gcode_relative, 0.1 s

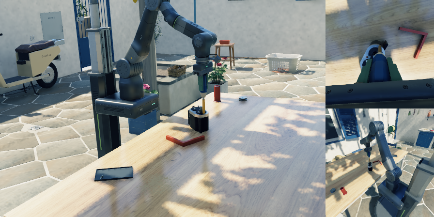R 592 -125 989, 0 0 -100, -10 -100 0, 30. Base. Camera 1391 -1759 1441, -51 81 -29, 85 52 -5

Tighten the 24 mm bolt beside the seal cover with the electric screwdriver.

G91 G1 X-0.1 Y0.4 Z-0.3 A0.0 B0.0 C0.0 S20.1
